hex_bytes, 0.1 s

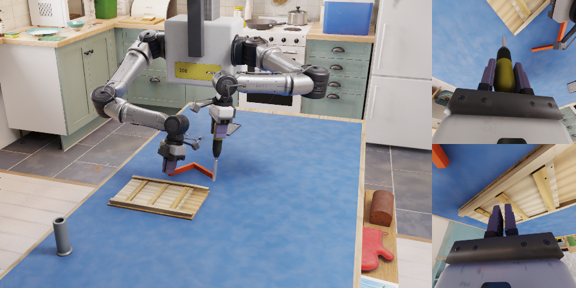R -174 796 1544, -19 96 -19, 71 0 -70, 8. L 9 615 1471, -11 99 -3, -31 -1 95, 32. Base. Camera 877, 0 41 91, 100 0 0

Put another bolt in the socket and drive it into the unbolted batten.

800800800800800800E7D78D7E27EA7EE7B9800FFF800800800
